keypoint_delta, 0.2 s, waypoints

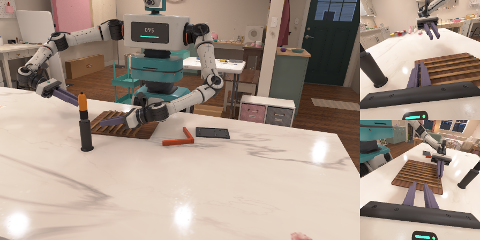R -459 398 1192, 90 44 -5, -6 0 -100, 25. L -310 448 1072, -94 28 19, 19 -1 98, 6. Base. Camera 495, 1 37 93, 100 -4 0

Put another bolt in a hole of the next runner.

R500500500 L500506501499504494501504506 B500500500
